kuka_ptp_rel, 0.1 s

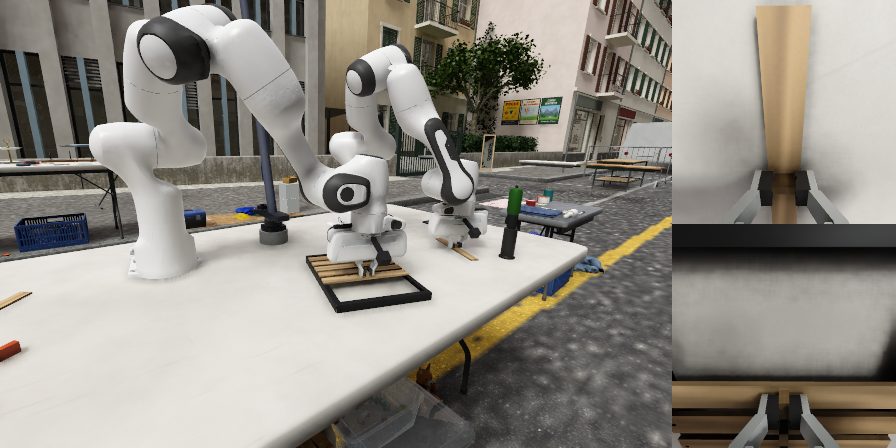R joints -2 42 42 122 -51 35 -81, 461 17 38, 0 0 -100, -36 -93 0, 7. L joints -132 -35 132 147 73 26 -94, 440 458 20, 0 0 -100, -46 -89 0, 17. Camera 1008 -524 355, -76 61 -25, 62 78 2

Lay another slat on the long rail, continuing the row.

R: GRIP(0.0)
L: GRIP(29.8)
